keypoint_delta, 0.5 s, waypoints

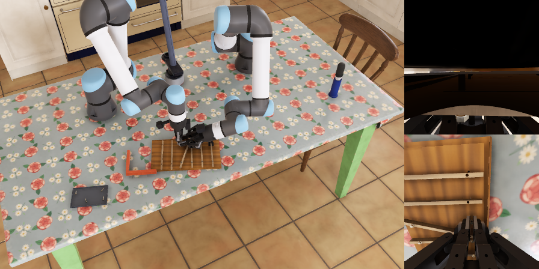R -120 1349 1219, 1 100 0, 0 0 100, 4. L -100 1353 1219, -93 38 0, 0 0 -100, 30. Camera 2151, -1 73 68, 100 1 0

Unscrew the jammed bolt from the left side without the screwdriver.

R501504499499500505499500496 L500500500499500511499500491
